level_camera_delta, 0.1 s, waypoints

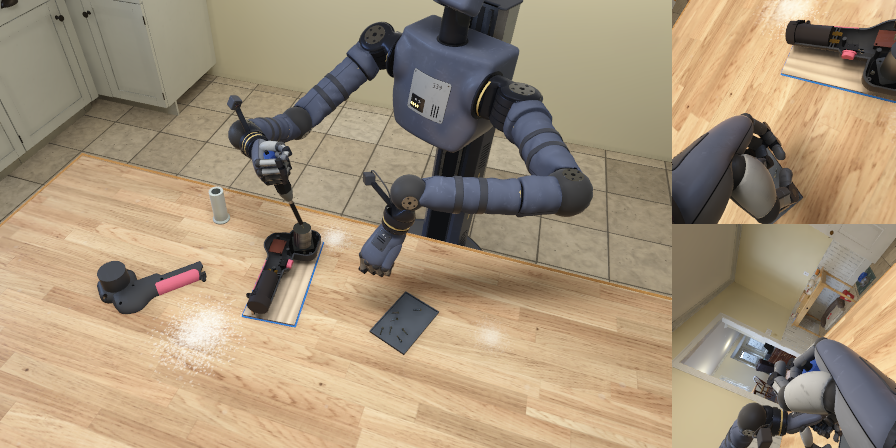R -76 664 862, 91 -22 -34, -34 6 -94, 0, tips 36 65 102, 20 39 68, 5 37 69, -9 32 68, -21 29 65. L 106 892 784, 22 92 32, 71 -38 59, 4, tips 18 -33 106, 18 -60 108, 7 -44 74, -10 -40 66, -22 -39 59. Base. Camera 1016, 0 70 71, 100 0 0

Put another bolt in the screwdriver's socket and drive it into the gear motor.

R514519519496496519500t498509494i500506485m500507484r500507478l499511484 L519515491503534488501t500500500i500500499m500500500r500500500l500500500 B500500500
